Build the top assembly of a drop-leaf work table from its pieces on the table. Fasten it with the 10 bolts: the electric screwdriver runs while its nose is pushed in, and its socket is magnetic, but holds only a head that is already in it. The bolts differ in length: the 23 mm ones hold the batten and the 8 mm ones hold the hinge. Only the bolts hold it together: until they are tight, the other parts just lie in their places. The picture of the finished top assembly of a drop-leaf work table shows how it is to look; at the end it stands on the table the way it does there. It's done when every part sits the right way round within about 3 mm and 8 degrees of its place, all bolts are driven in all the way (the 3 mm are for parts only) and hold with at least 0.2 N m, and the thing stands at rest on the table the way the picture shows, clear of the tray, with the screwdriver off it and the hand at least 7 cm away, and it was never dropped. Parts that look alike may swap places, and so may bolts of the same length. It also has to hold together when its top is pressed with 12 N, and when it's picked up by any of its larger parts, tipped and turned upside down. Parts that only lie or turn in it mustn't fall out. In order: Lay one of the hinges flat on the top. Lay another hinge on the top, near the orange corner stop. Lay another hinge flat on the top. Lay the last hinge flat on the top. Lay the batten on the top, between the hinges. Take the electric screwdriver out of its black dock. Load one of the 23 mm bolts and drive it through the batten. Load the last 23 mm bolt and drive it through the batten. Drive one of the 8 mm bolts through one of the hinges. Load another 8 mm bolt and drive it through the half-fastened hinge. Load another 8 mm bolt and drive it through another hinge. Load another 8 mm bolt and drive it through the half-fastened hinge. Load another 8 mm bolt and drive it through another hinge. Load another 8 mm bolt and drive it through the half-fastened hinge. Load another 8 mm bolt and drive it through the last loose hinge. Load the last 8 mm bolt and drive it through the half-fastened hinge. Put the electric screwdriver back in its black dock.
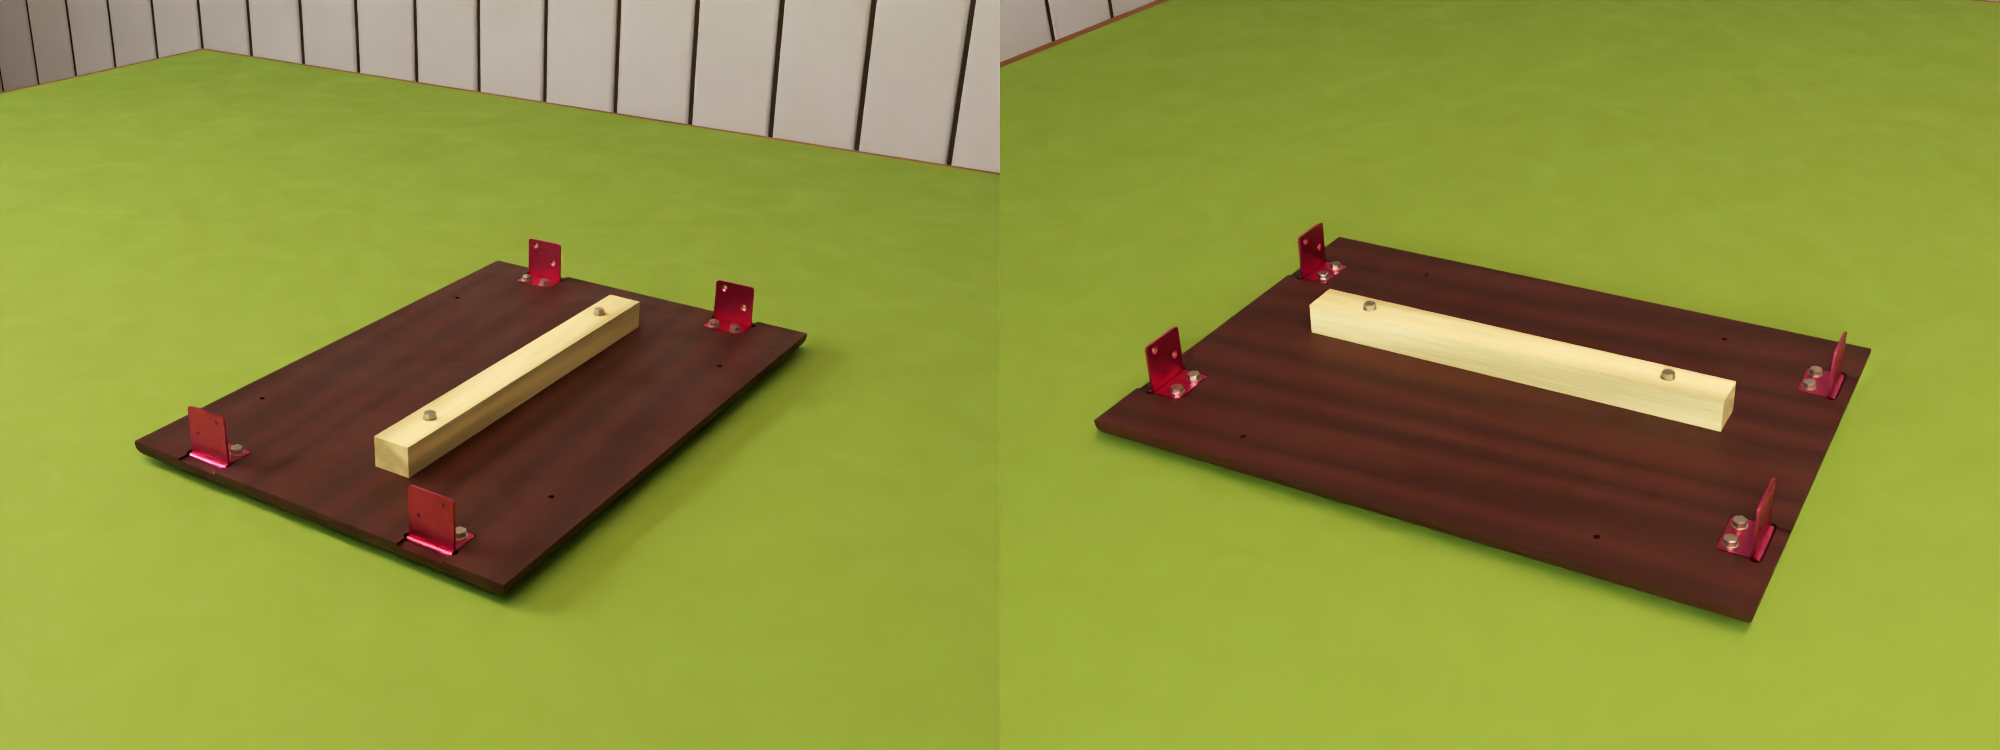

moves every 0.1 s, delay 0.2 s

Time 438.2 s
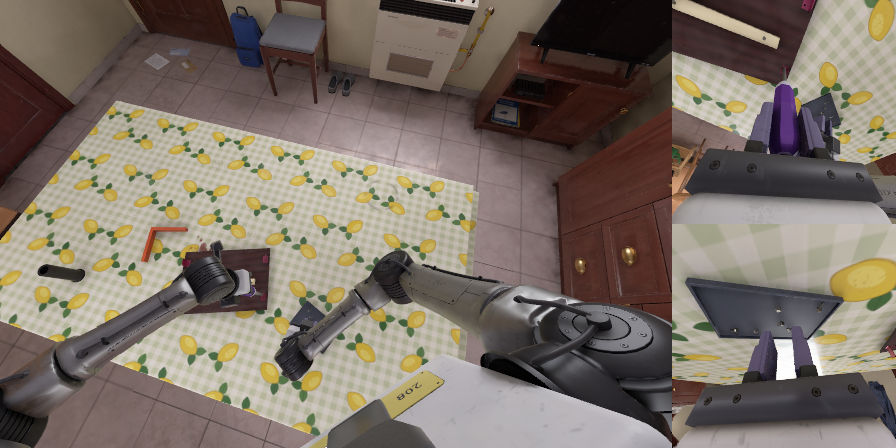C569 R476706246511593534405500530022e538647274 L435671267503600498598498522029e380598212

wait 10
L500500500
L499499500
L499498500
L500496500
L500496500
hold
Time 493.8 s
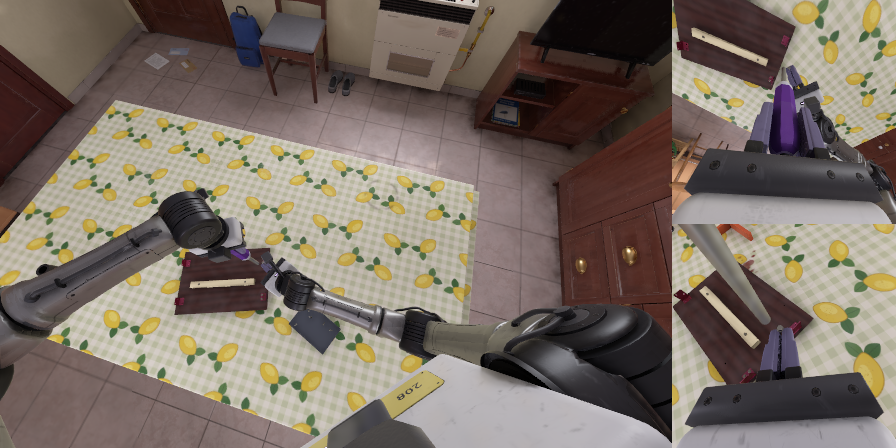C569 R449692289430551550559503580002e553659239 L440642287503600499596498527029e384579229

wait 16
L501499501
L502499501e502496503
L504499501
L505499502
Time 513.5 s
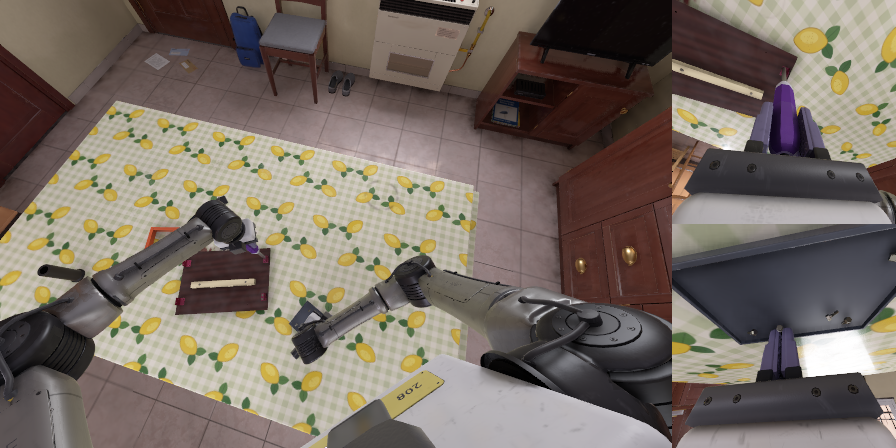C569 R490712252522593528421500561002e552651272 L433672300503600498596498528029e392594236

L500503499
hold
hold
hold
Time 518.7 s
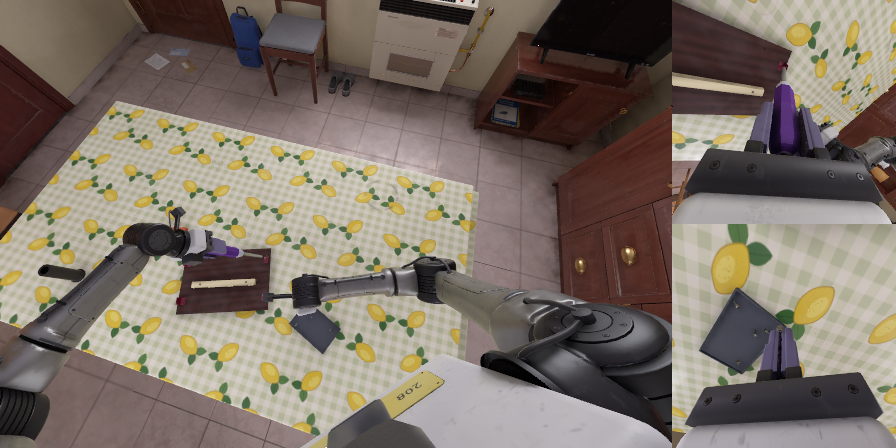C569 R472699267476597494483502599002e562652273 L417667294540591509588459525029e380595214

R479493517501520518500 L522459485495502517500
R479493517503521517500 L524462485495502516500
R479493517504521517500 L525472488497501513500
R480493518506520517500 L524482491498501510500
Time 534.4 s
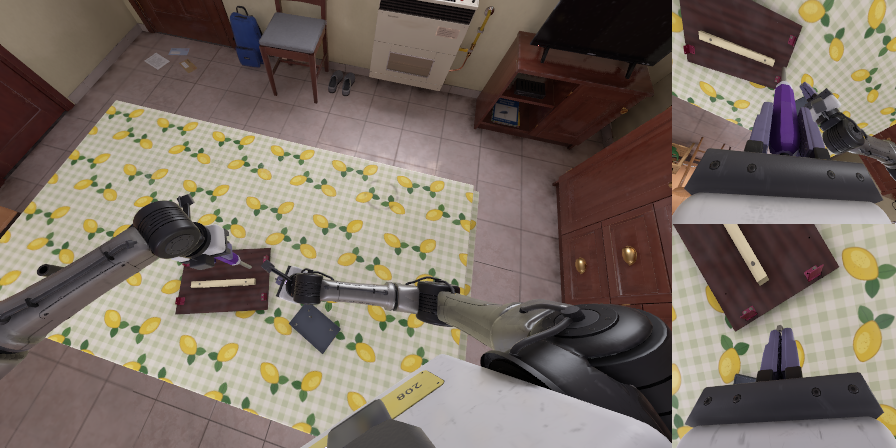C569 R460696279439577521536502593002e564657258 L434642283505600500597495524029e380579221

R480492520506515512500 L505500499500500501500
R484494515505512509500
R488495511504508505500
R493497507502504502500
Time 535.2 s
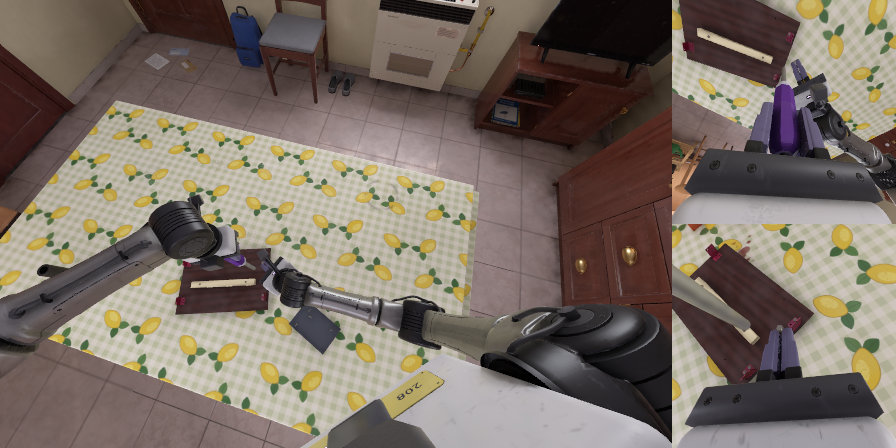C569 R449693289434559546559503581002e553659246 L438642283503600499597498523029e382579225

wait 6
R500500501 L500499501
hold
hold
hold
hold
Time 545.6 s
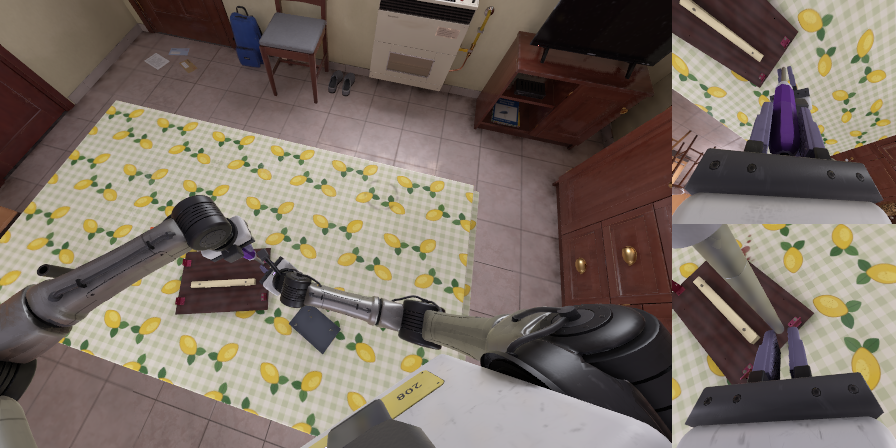C569 R449693289434559546559503581014e553659246 L443646288503600500586497550029e386584231

R511503491499498498500 L492509508
R515504487498495496500 L488518513
R517505485495490492500 L486526516499500500500e506509505
R519506483493486488500 L487530516
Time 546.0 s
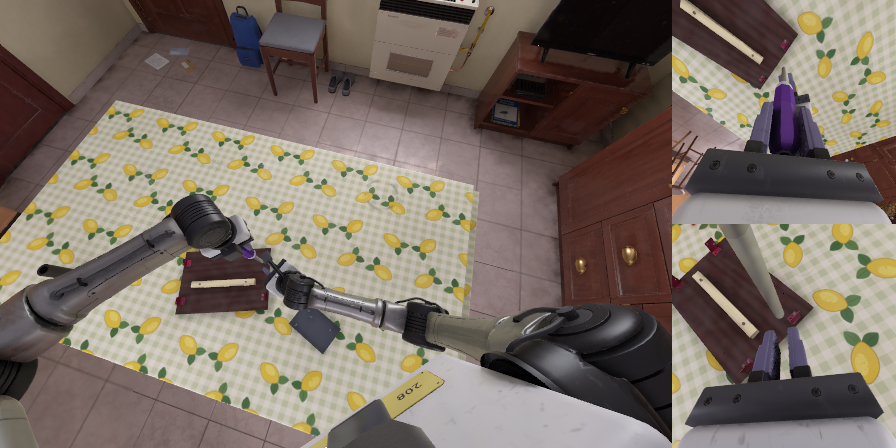C569 R452694286434561545558503581014e556659245 L441648290503600500587497550029e386584231

R517505484493482484500 L491525510
R516506483493480482500 L496517503500500501500
R516507482493479481500 L498507501
R518507483494479480500
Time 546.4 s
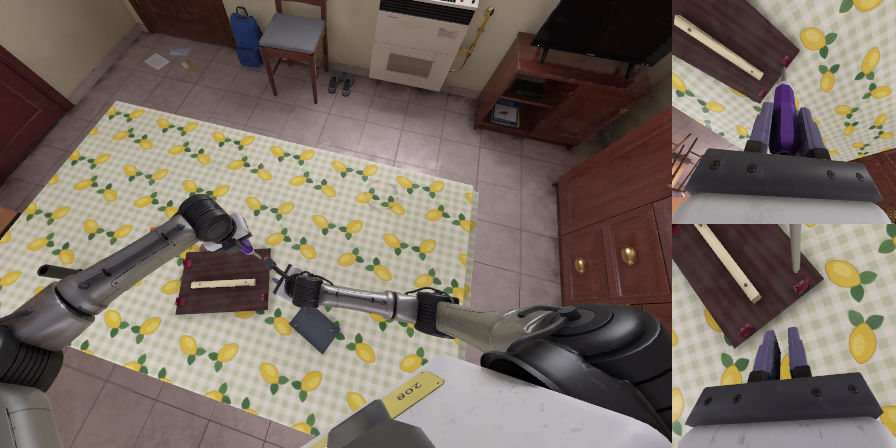C569 R458694281439574526541502591014e562657255 L434659296503600499586498551029e387589233

R518506484496479479500
R518505484498479479500
R518504485500479479500
R518504486501479479500
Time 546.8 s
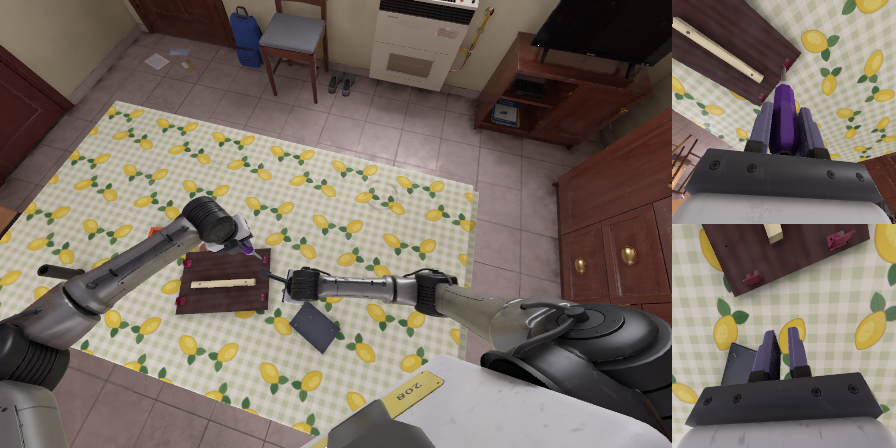C569 R465696274459591503511502599014e561654266 L434661296502600500586498551029e388590233

R518503487503479479500
R518502488504479479506 L500499500
R518502488506479480500
R517503489508479481505
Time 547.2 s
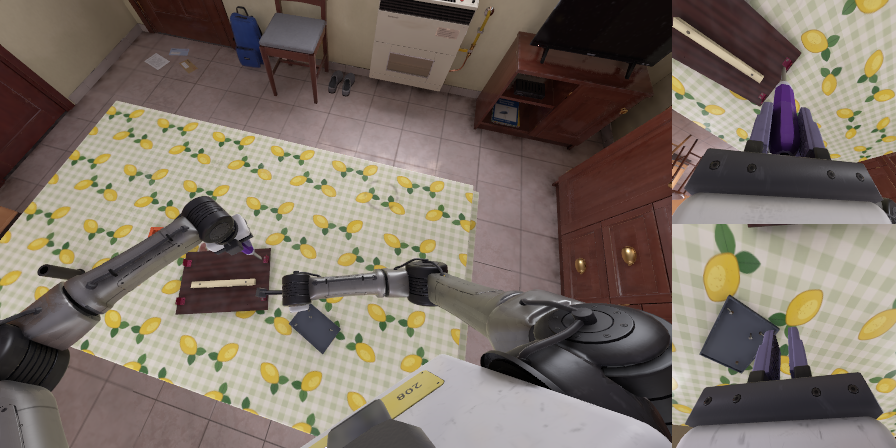C569 R471697268489599497480501598014e555652272 L433661296502600500586498551029e388590233

R516506491509479481500
R513508493510480483500
R508511496509483486500
R504513499508487489503
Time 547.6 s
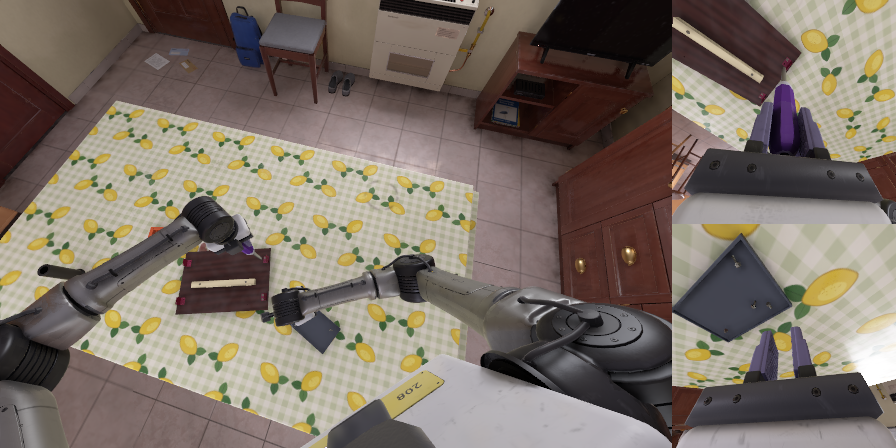C569 R477699263518598510450500587020e548650274 L434661296502600499586498551029e388590233

R502512501505492493500
R501509501503496497500
R500505501
R499502500500500500500
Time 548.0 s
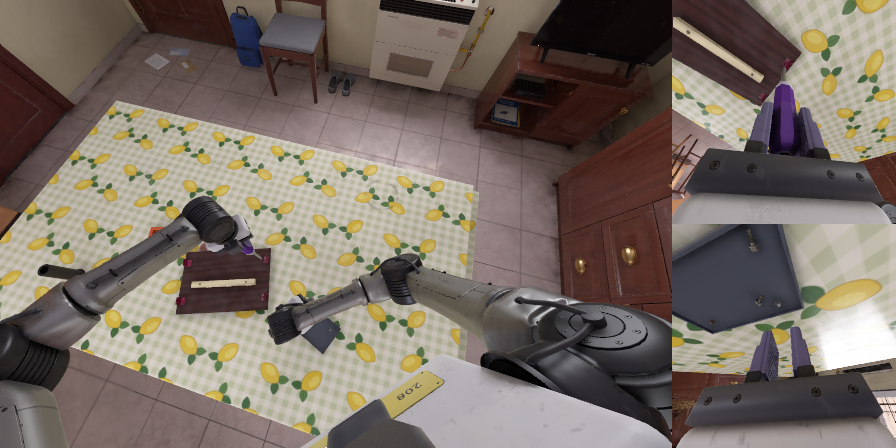C569 R479704262530592526434501575019e541649273 L433661296502600499586498551029e388590233

R499500500
hold
hold
hold
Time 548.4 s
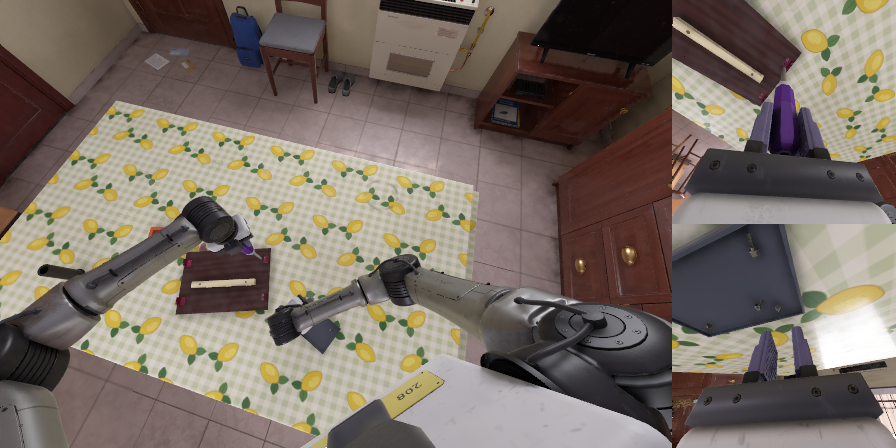C569 R479705262530591527433500574022e541649273 L434661296502600499586498551029e388590233

hold
hold
hold
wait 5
R500500500
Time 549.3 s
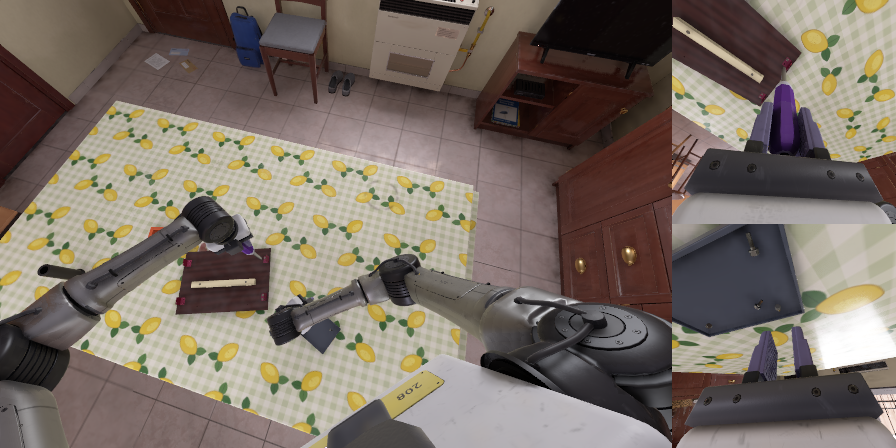C569 R479705262530591527433500574022e541649273 L434661296502600500586498551029e388590233

hold
hold
hold
hold
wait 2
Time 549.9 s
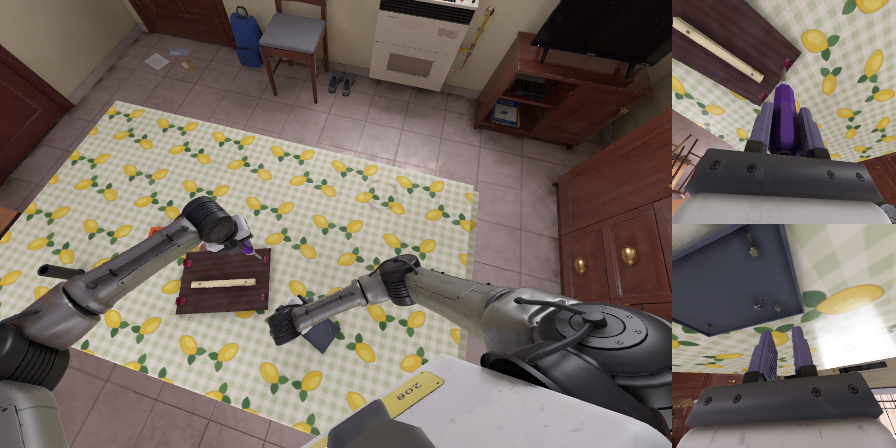C569 R479705262530591527433500574022e541649273 L434661296502600500586498551029e388590233

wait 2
L500502500
L500506500
L501511500
L501514500
L501514499
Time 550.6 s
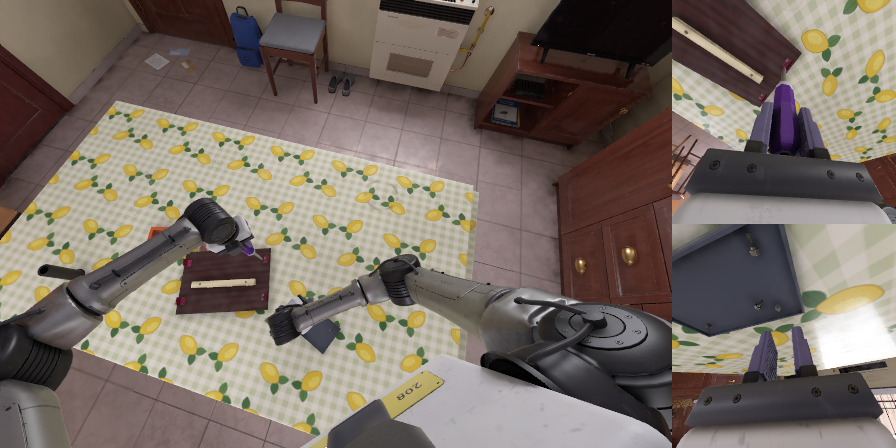C569 R479705262530591527433500574022e541649273 L434663296502600500586498551029e388590233

L500512499
L500507500
L500503501
L500501501
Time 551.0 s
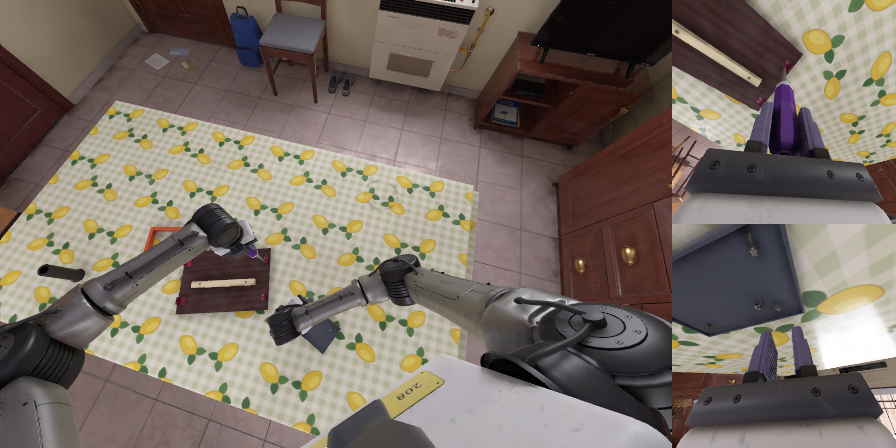C569 R479705262530591527433500574022e541649273 L434669296502600499586498551029e389594233

hold
L500500500
L500501500
hold
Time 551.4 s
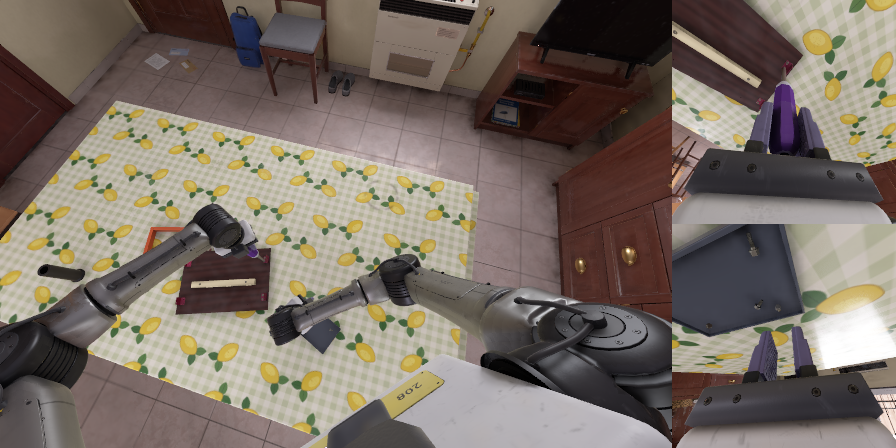C569 R479705262530591527433500574022e541649273 L434670296502600499586498551029e390595233

L499501500
L499501501
hold
L500502500
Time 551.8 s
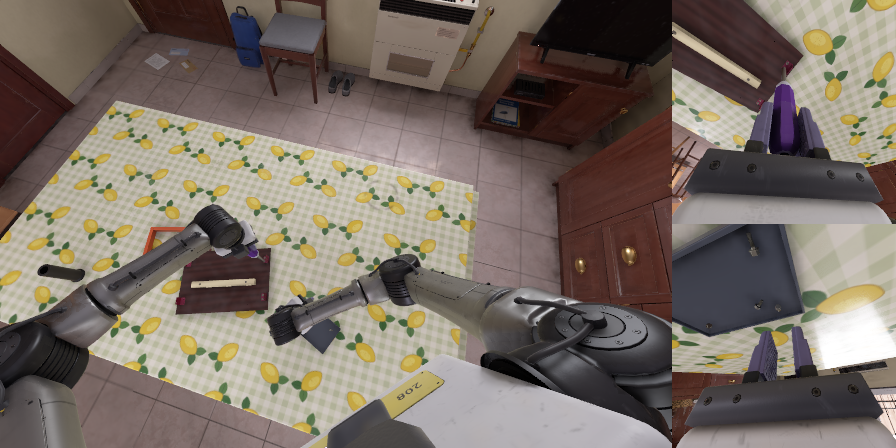C569 R479705262530591527433500574022e541649273 L434670296503600499586498551029e390595233

hold
hold
hold
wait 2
L500499500
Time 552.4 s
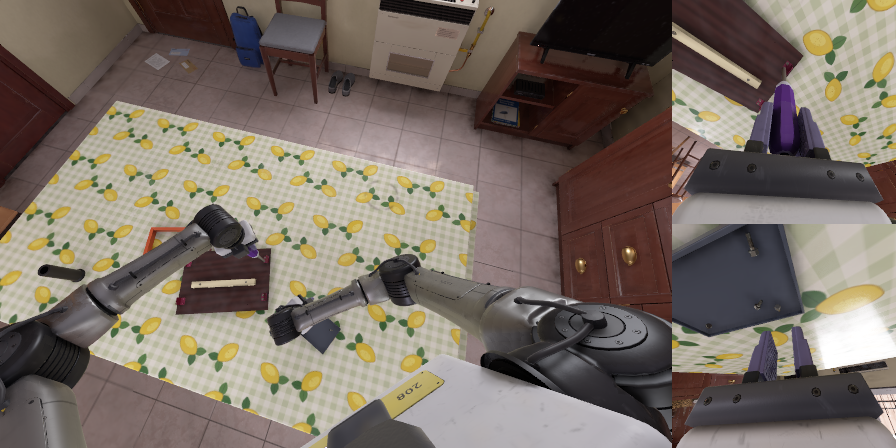C569 R479705262530591527433500574022e541649273 L434670296503600499586498551029e390595233

hold
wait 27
R500501500500500500487
R500502500 L499500500
R499505500 L499501500
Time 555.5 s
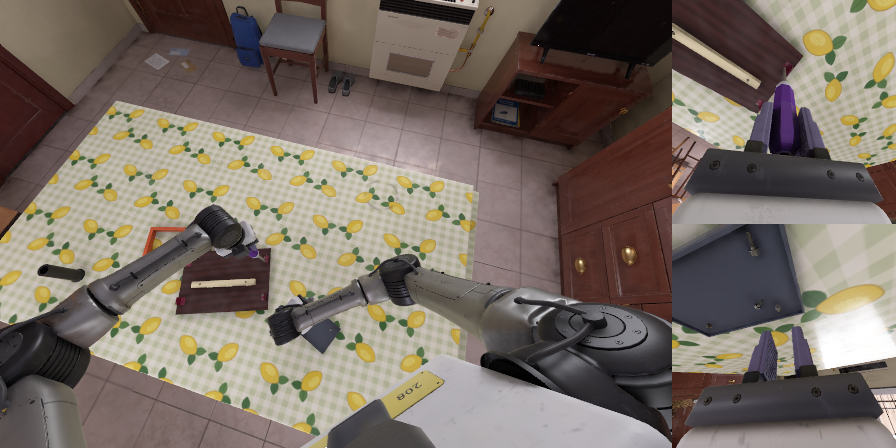C569 R479705262530591527433500574022e541649273 L434671296503600500586498551029e390595233

R499508500 L499502500
R500509500 L499503500
R500508500 L500504500
R500507499 L500504500e501499502
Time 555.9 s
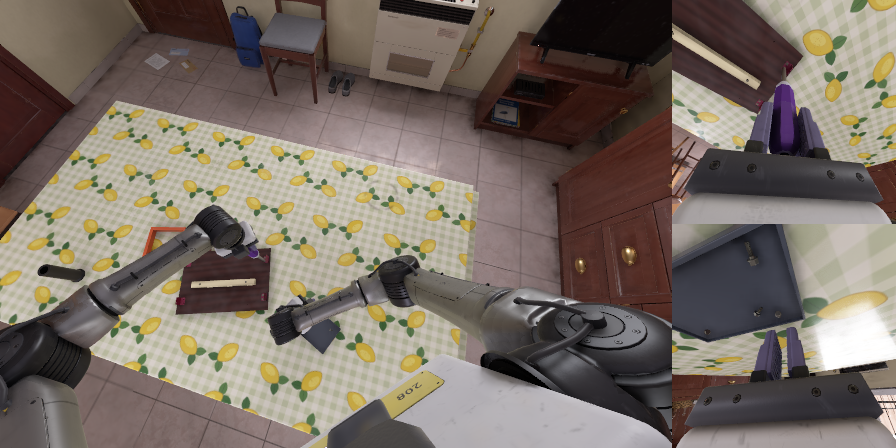C569 R479708262531591527433500574007e540649272 L434671296503600499586498551029e390596233

R500505499
hold
R500501500 L500503499
R500502500
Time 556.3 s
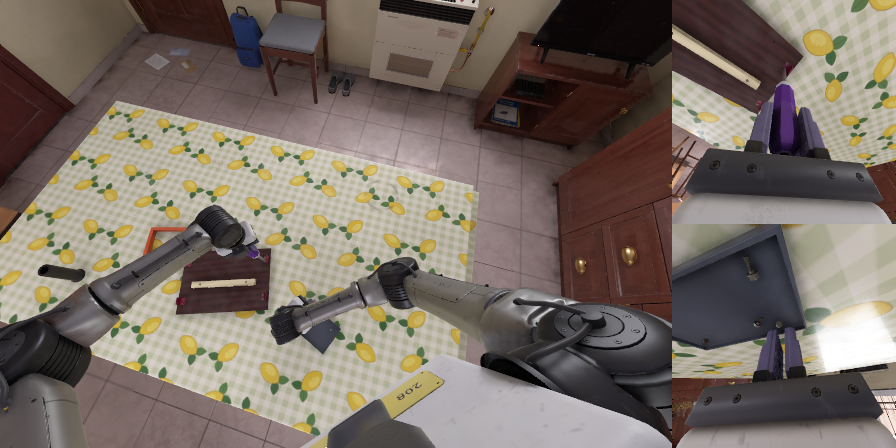C569 R479710262531591527433500574007e540649271 L434672296503600499586498551029e390595233

R500502499
R501502499
R501502500
L500503499
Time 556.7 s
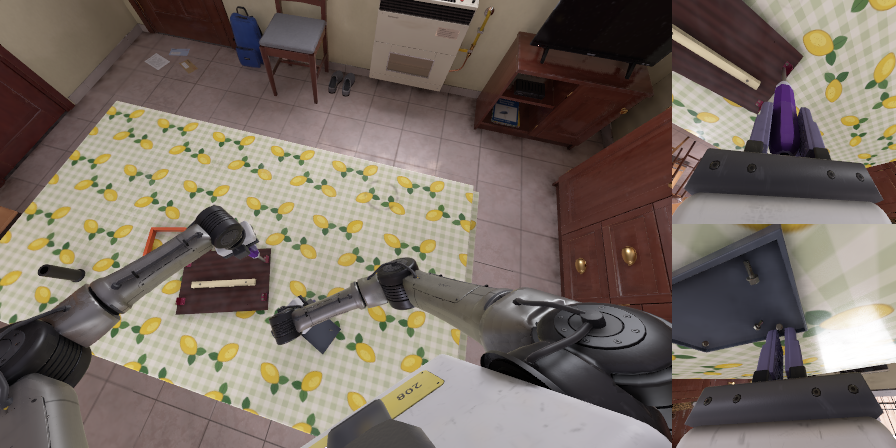C569 R478711262530591527433500574007e540649271 L434672296503600499586498551029e390595233

R500501500
R500501500
L499503499
R500502500500500500493
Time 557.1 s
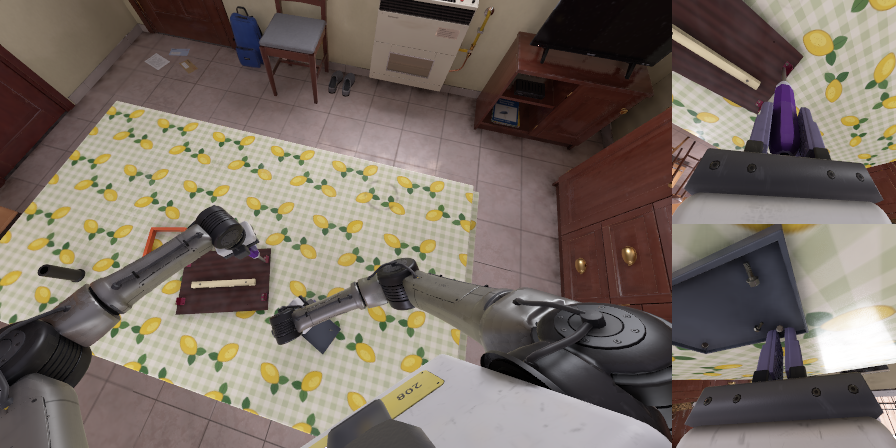C569 R479712262530591527433500574007e540649271 L434672296503600499586498551029e390596233

hold
hold
L499503499
hold
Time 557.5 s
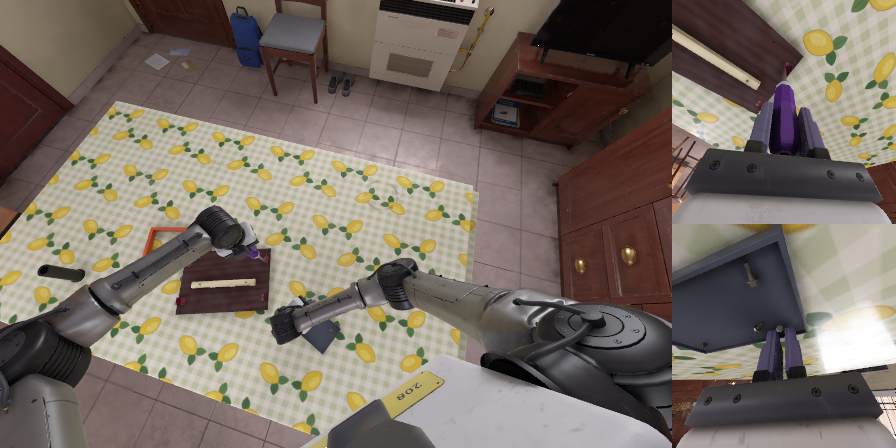C569 R479712262531591527433500574007e540649270 L434672296503600499586498551029e390596233

hold
hold
hold
L500503500
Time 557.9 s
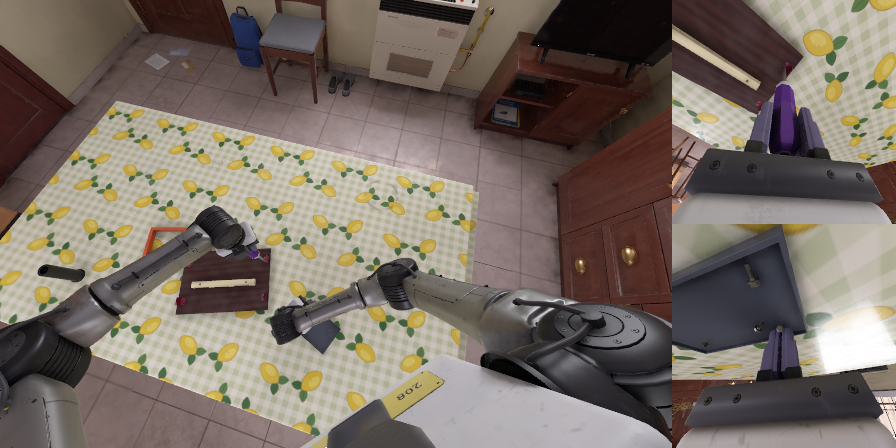C569 R479712262530591527433500574002e540649270 L434672296503600499586498551029e390596233

hold
L500503499
hold
hold
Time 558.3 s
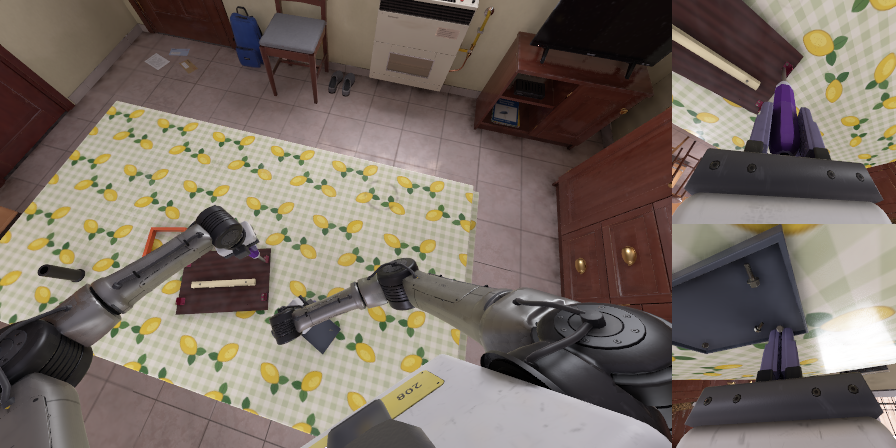C569 R478712262530591527433500574002e540649270 L434673296503600499586498551029e391596234

hold
hold
hold
hold
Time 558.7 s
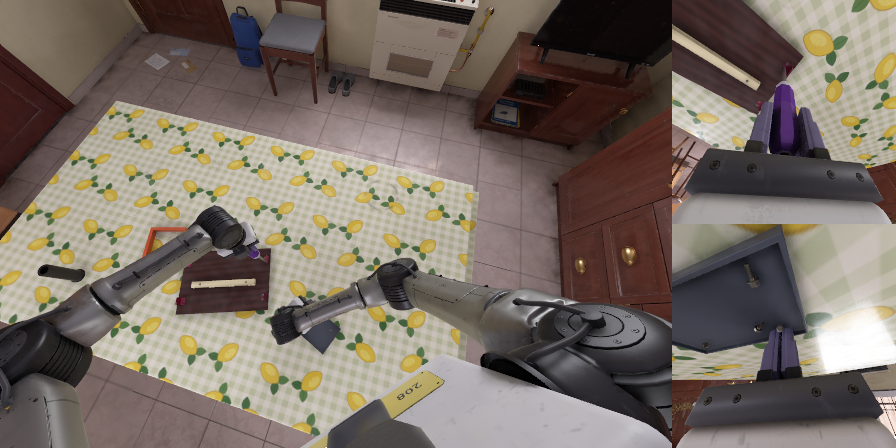C569 R478712262530591527433500574002e540649270 L434673296503600499586498551029e391596233

hold
L500503499
L499504499
hold
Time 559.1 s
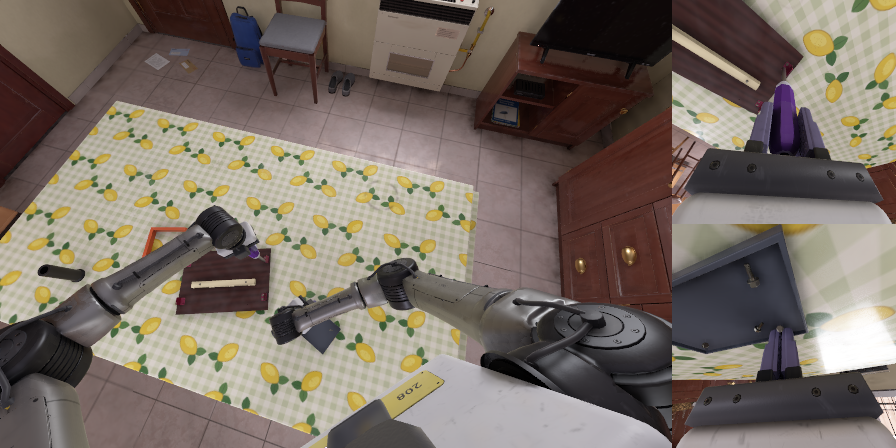C569 R478712262530591527433500574002e540649270 L434673296503600499586498551029e391596233

hold
L500503499
hold
hold
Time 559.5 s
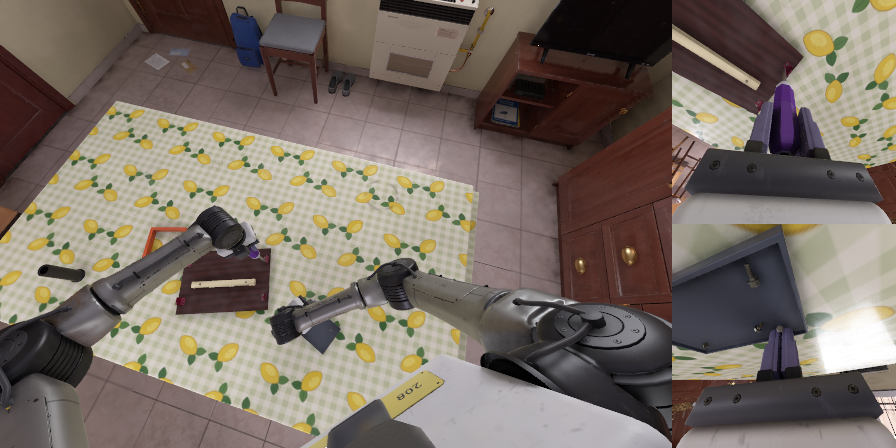C569 R478712262530591527433500574002e540649270 L434673296503600499586498551029e391596233

L499504499
hold
hold
hold
hold
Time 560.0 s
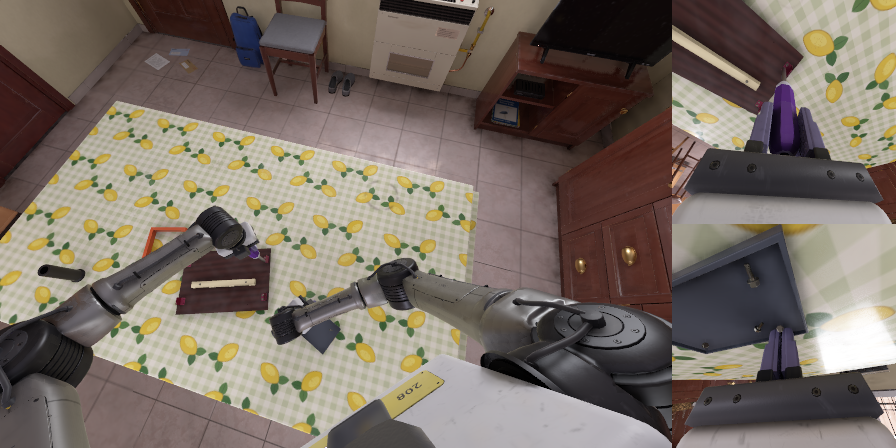C569 R478712262530591527433500574002e540649270 L434673296503600499586498551029e391596233

hold
hold
hold
hold
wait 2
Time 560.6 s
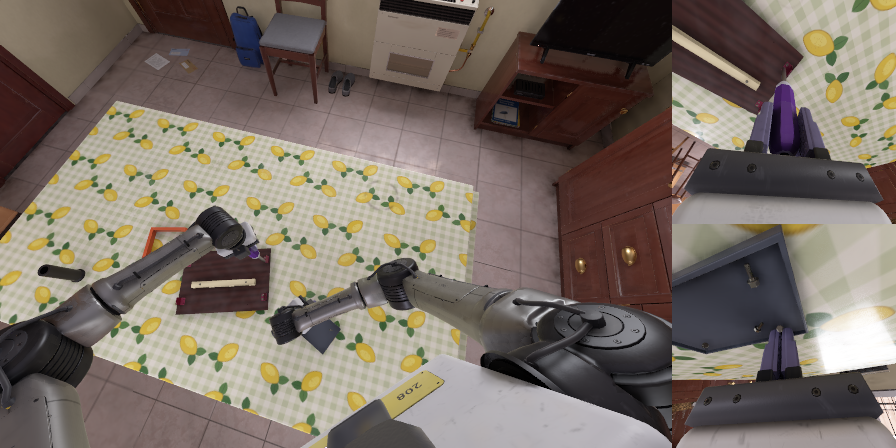C569 R478712262530591527433500574002e540649270 L434673296503600499586498551029e391596233

hold
hold
hold
hold
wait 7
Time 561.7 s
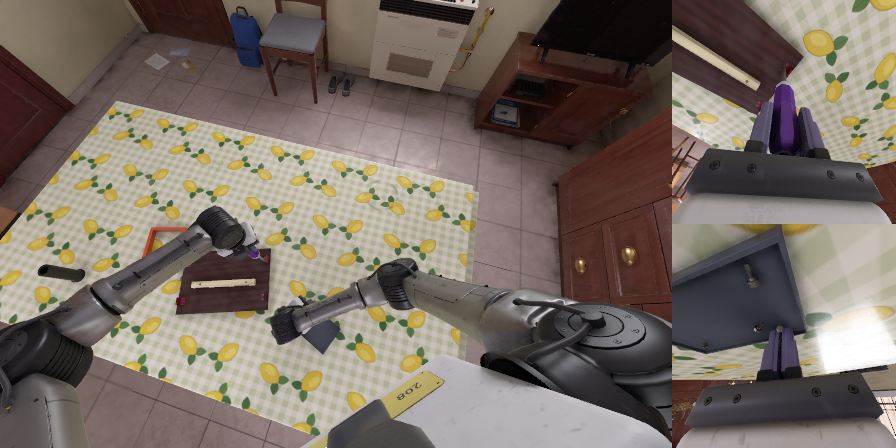C569 R478712262530591527433500574002e540649270 L434673296503600499586498551029e391596233

hold
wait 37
R501499500 L499503499
R500496500 L499502499501500500500
R499490500 L495501497502500498500
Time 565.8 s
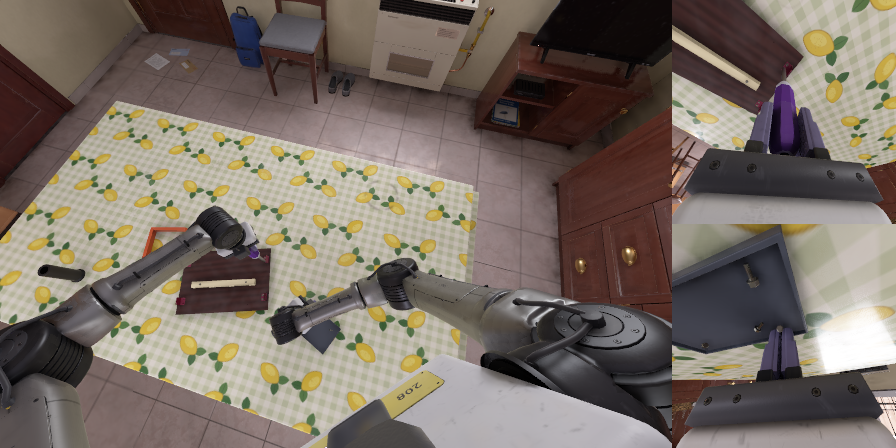C569 R478712262530591527433500574002e540649270 L434673296503600499586498551029e391596233

R499485500499501501500 L491500496503500495500
R497483502497504503500 L487501493505500492500
R494484504496508506500 L484503491506500490500
R490488506494513509500 L482504490507500489500
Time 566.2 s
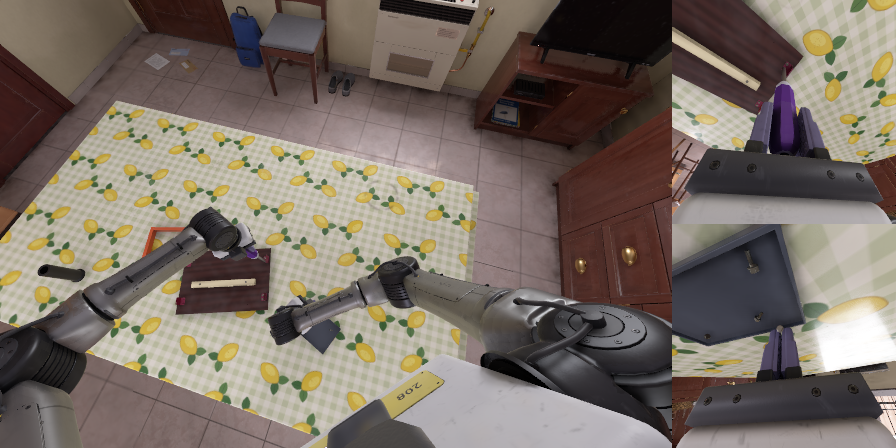C569 R478708262530592527433500574002e541649272 L432672295508600502586493551029e388596230

R488493507491516512500e510502505 L482505489507500488500
R486495509491518515500 L483505490507500489500
R484494511491520516500 L484506491507500489500
R484495512492520517500 L486503492506499491500
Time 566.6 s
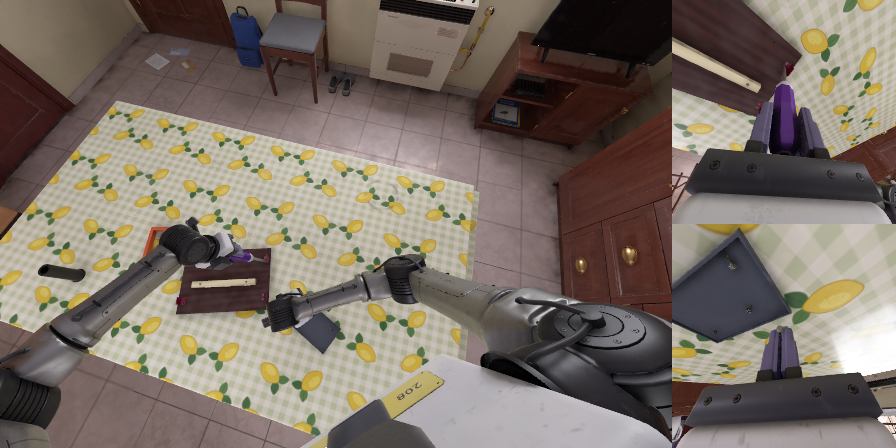C569 R475702265521597513448500585002e544649274 L425674291525596512583472549029e382598216

R482495513494520518500 L489498494504499493500e494498484
R482495513496520518500 L493489497502500496500
R482494513497520519500 L496481498501501499500
R482494512499519519500 L502473497499503503500
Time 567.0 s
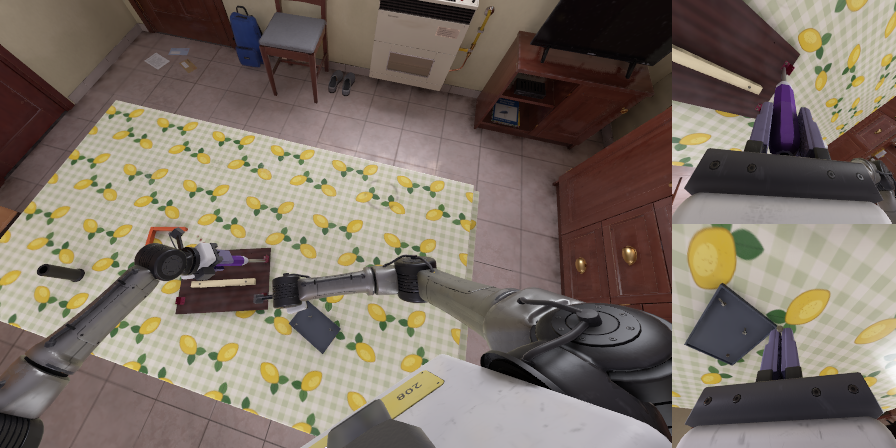C569 R471701269497600498476502597002e552652272 L421676287539590520578457545029e380600206

R483493513500519519500 L508468497496505507500
R482493515501520519500 L512463497494508511500
R482493516503520519500 L515459497494510514500e499473520
R483493515504520519500 L518459497494511516500
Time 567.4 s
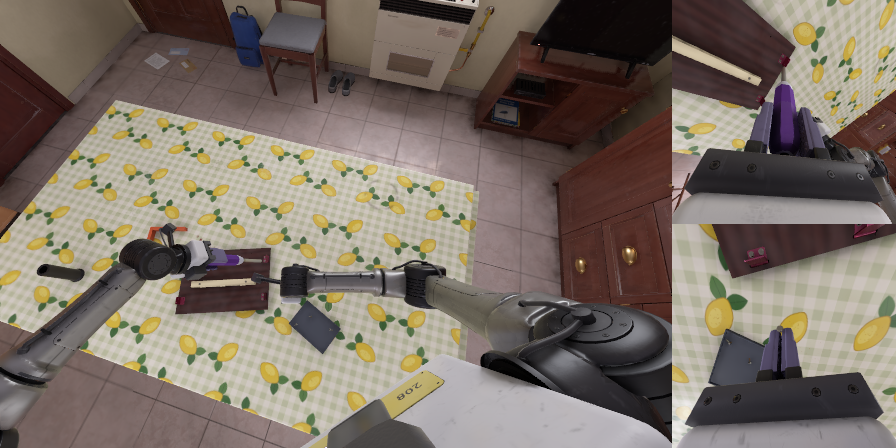C569 R465699274468595500506502600002e557654268 L422665286536592516582461543029e378594206

R483492514505520518500 L521462497494511517500
R484492515507520517500 L524469497495510514500
R483492516508519517500 L523478498496508511500
R483493515508516514500 L519488498498505508500
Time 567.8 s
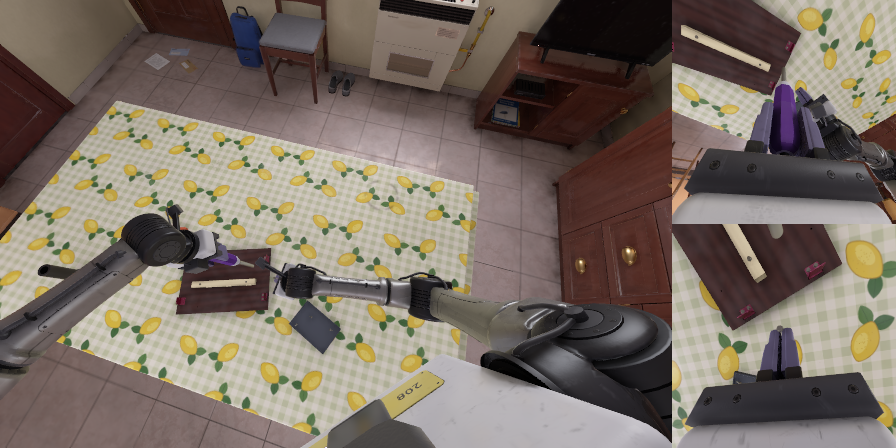C569 R456695281446582517535503594002e558656261 L427647285514599504594485532029e377582216

R484494514507513510500 L515495498499503504500
R486495512504508507500 L509499499
R490496509502504504500
R495497506
